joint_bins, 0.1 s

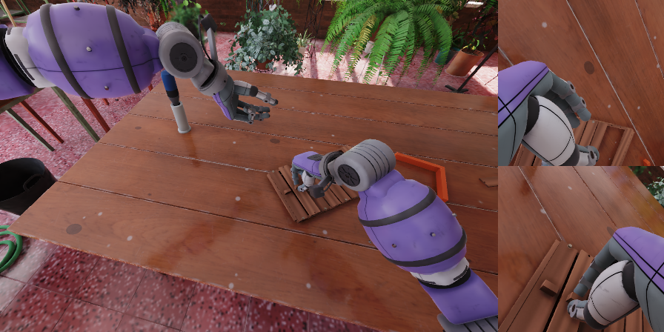R joints 60 26 -38 112 33 -79 12, 508 -49 35, 1 0 -100, 81 58 1, 0, tips 15 38 123, 16 58 124, 7 45 66, -10 42 58. L joints 126 51 -99 103 94 -44 142, 587 64 212, 23 -93 -29, -31 -36 88, 30, tips 15 -24 124, 24 -69 125, 7 -69 125, -10 -41 66. Torso joints 366. Base. Head 13 50. Camera 180 17 480, 63 14 -77, 22 -97 0

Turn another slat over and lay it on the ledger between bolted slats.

128 128 128 128 128 129 128 0 128 128 128 128 128 128 128 128 128 128 128 128 128 128 128 128 128 128 128 80 128 128 128 128 128 128 128 128 128 128 128 128 128 128 128 128 128 128
